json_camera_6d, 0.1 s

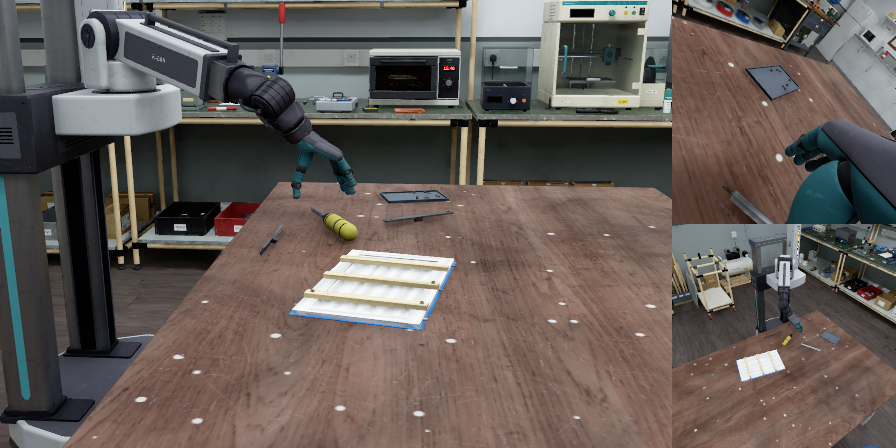R -30 -72 1577, 0 97 26, 90 -11 41, 93, tips 15 -10 122, 21 103 119, 4 105 123, -13 106 120, -28 101 99. Base. Camera 1165, 0 -97 -26
{"arm": {"position": [-0.030, -0.072, 1.577], "rotation": [-0.430, -0.231, 0.873, 0.903, -0.113, 0.415], "gripper": 0.093, "thumb": [0.015, -0.010, 0.122], "index": [0.021, 0.103, 0.119], "middle": [0.004, 0.105, 0.123], "ring": [-0.013, 0.106, 0.120], "little": [-0.028, 0.101, 0.099]}, "base": [0.000, 0.000, 0.000]}

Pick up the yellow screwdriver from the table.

{"arm": {"position": [-0.026, -0.070, 1.569], "rotation": [-0.430, -0.231, 0.873, 0.903, -0.113, 0.415], "gripper": 0.082, "thumb": [0.015, 0.000, 0.122], "index": [0.021, 0.096, 0.122], "middle": [0.004, 0.093, 0.123], "ring": [-0.013, 0.096, 0.119], "little": [-0.028, 0.093, 0.102]}, "base": [0.000, 0.000, 0.000]}
